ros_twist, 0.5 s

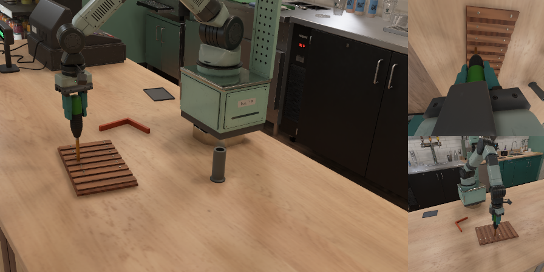R 533 -16 181, 0 0 -100, -100 -9 0, 36. Camera 1018 1282 736, -54 -73 -41, -82 57 6

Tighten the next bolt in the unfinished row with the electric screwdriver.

twist: {linear: {x: 0.000, y: 0.000, z: -0.003}, angular: {x: 0.00, y: 0.00, z: 0.00}}
gripper: {position: 0.026}
